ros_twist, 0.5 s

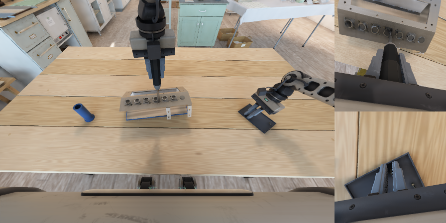R 424 -407 18, -10 33 -94, 95 30 0, 11. L 433 37 252, 0 0 -100, 12 -99 0, 28. Base. Head 0 55. Camera 112 0 492, 57 0 -82, 0 -100 0

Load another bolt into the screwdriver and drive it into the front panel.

right_twist: {linear: {x: -0.001, y: 0.003, z: 0.022}, angular: {x: -0.25, y: -0.08, z: 0.00}}
right_gripper: {position: 0.009}
left_twist: {linear: {x: 0.000, y: 0.000, z: 0.000}, angular: {x: 0.00, y: 0.00, z: 0.00}}
left_gripper: {position: 0.000}
cmd_vel: {linear: {x: 0.000, y: 0.000}, angular: {z: 0.000}}
head: {pan: 0.00, tilt: 0.00}
